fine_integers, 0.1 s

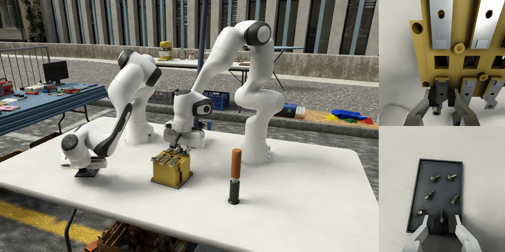R 513 -366 33, -57 -28 -77, -45 90 0, 20. L 352 72 132, 0 0 -100, -10 -99 0, 17. Camera 1435 523 689, -87 -34 -35, -36 93 0
51339,-36559,3324,5646,-24027,2020,2017,35178,7192,13162,31347,-1646,69,1735

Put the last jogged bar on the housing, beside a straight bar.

51407,-36552,2545,5446,-24063,1950,2017,35179,7191,13063,31360,-1671,74,3235
